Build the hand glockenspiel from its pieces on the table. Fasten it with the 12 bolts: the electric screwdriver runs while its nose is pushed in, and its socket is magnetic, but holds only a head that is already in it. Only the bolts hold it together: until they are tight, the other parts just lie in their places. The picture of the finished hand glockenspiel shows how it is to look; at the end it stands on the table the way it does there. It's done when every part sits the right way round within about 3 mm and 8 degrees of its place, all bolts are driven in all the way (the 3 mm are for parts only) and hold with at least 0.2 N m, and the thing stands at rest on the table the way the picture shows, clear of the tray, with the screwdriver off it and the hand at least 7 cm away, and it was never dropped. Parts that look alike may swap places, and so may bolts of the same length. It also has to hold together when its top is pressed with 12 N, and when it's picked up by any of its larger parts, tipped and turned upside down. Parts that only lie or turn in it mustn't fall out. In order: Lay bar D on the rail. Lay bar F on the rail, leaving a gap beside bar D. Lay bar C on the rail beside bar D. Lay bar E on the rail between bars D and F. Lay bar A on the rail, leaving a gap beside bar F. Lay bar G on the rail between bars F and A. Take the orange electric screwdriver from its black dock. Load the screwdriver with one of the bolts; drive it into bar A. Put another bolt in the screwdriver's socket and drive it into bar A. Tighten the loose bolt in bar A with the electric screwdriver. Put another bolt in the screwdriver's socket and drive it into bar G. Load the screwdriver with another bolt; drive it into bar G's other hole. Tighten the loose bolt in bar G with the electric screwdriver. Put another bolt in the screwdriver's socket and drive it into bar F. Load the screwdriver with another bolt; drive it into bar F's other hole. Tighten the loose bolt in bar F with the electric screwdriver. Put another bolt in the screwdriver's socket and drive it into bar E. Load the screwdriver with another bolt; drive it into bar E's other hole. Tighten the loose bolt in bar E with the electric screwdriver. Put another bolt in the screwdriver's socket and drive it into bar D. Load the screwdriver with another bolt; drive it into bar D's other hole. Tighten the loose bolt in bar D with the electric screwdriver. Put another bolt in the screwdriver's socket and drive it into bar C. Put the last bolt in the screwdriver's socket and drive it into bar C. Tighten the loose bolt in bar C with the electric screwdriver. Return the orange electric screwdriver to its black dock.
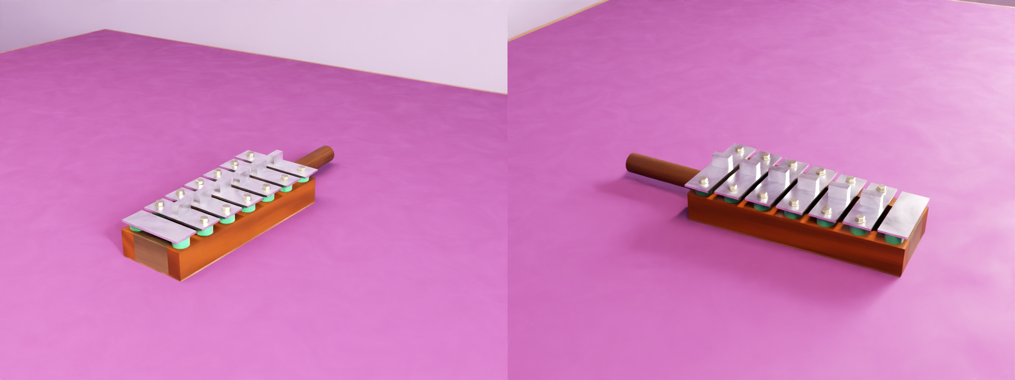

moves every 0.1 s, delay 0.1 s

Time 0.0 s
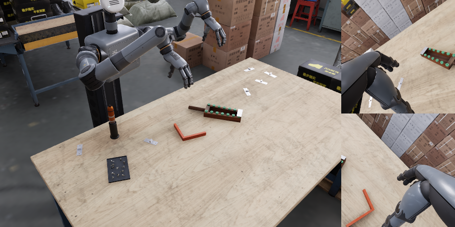C536 R510667541500600500579500439096t517487622i529606624m506607625r482607621e416652518 L560666649500600500421500561096t517513622i529394623m506393625r482393621e511681722

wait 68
R500498500 L500497500
R500491500e500491500 L500491500
R500482500e500482500 L500483500e499483500
R499477500e499476500 L499477500e499477500
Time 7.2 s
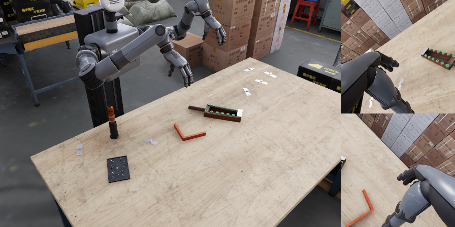C536 R510663541500600500579500439096t517487622i529606624m506607625r482607621e416648518 L560662649500600500421500561096t517513622i529394623m506393625r482393621e511677722

R499477500e499476500 L499477500e499477500
R500479500e500479500 L500480500
R500486500 L500486500
L500494500
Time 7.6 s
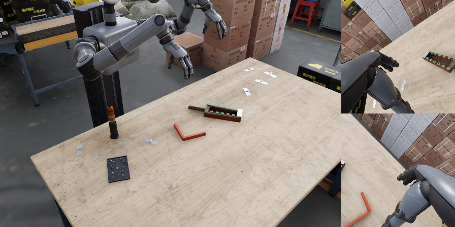C536 R510654541500600500579500439096t517487622i529606623m506607625r482607621e416640518 L560653649500600500421500562096t517513622i529394623m506393625r482393621e511668722

hold
hold
hold
hold
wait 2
